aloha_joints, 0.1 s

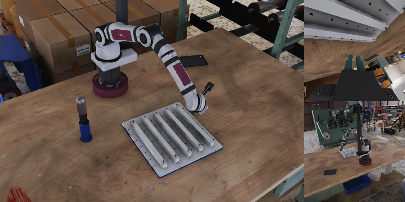R joints -7 62 66 7 100 41, 402 196 86, -46 56 -69, -89 -28 37, 12. Camera 1101 -553 968, -61 45 -65, 57 82 3
[-0.115, 1.086, 1.157, 0.124, 1.746, 0.721, 0.15]

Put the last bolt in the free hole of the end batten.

[-0.239, 1.036, 1.199, 0.023, 1.734, 0.818, 0.15]
